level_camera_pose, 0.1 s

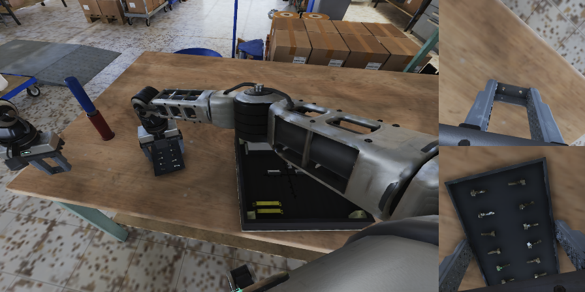R -179 492 382, 0 100 0, 94 0 33, 96. L -472 456 297, -1 100 0, -96 -1 -27, 35. Base. Head -20 50. Camera 1268, 0 77 64, 100 0 0
R455623345500600500594500533096 L382614324499600500404499473035 B500500500 E500500

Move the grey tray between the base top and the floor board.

R455620346500600500594500533084 L388608315500600500404500472020
